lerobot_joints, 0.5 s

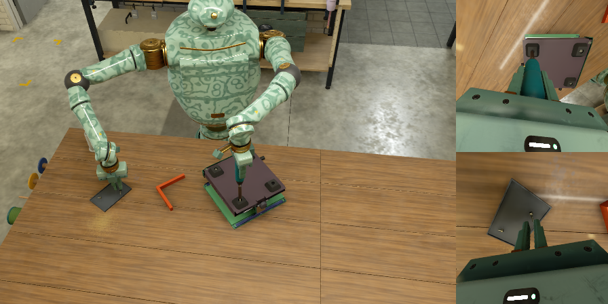R joints 99 70 -124 98 -113 67 -172, 424 -433 48, 0 0 -100, -6 100 0, 9. L joints 112 5 -107 54 143 -105 2, 597 53 284, 0 0 -100, -98 -22 0, 31. Torso joints 311. Base. Camera 1527 -38 1385, -68 4 -73, 9 100 -3
{"right_j1.pos": 99.2, "right_j2.pos": 70.2, "right_j3.pos": -124.5, "right_j4.pos": 98.3, "right_j5.pos": -113.1, "right_j6.pos": 66.6, "right_j7.pos": -172.1, "right_grip.pos": 9, "left_j1.pos": 112.5, "left_j2.pos": 5.3, "left_j3.pos": -106.5, "left_j4.pos": 54.1, "left_j5.pos": 143.4, "left_j6.pos": -104.8, "left_j7.pos": 1.7, "left_grip.pos": 28, "t1.pos": 311.0, "forward.pos": 0.0, "left.pos": 0.0, "turn_left.pos": 0.0}

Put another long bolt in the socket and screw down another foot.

{"right_j1.pos": 99.1, "right_j2.pos": 70.1, "right_j3.pos": -124.6, "right_j4.pos": 98.2, "right_j5.pos": -113.1, "right_j6.pos": 66.7, "right_j7.pos": -172.0, "right_grip.pos": 9, "left_j1.pos": 112.4, "left_j2.pos": 5.3, "left_j3.pos": -106.5, "left_j4.pos": 54.2, "left_j5.pos": 143.2, "left_j6.pos": -104.7, "left_j7.pos": 1.8, "left_grip.pos": 19, "t1.pos": 310.3, "forward.pos": -0.1, "left.pos": 0.0, "turn_left.pos": 0.0}
